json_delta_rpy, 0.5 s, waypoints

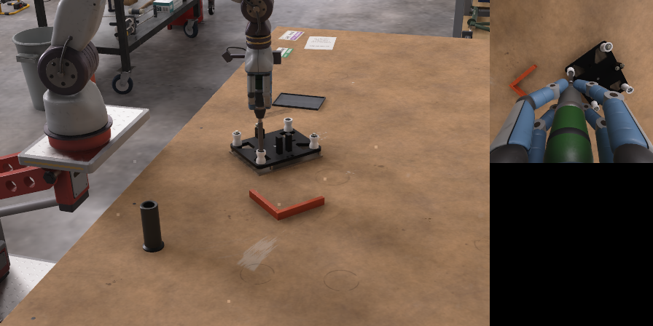R 750 113 195, 0 0 -100, -23 97 0, 6, tips 20 -12 145, 18 11 146, -18 4 145, -18 -7 145. Base. Camera 1272 -1524 928, -29 84 -46, 95 31 -4

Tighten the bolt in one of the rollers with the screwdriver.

{"arm": {"position": {"x": -1.1, "y": -2.0, "z": 3.3}, "rotation": {"roll": -0.1, "pitch": 0.1, "yaw": 0.0}, "grip": 0.00, "thumb": {"thumb_x": -1.8, "thumb_y": 22.4, "thumb_z": -12.6}, "index": {"index_x": 0.0, "index_y": -34.2, "index_z": -21.9}, "middle": {"middle_x": 0.0, "middle_y": -31.9, "middle_z": -23.4}, "ring": {"ring_x": 0.0, "ring_y": 32.8, "ring_z": -21.6}}}
